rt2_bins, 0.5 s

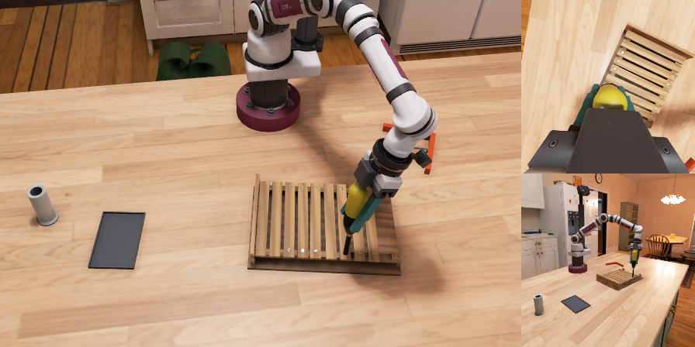R 501 88 154, 6 -33 -94, -99 -15 -1, 34. Camera 1131 -171 995, -67 9 -74, 13 99 0

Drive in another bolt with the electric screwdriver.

0 111 126 128 133 92 129 178
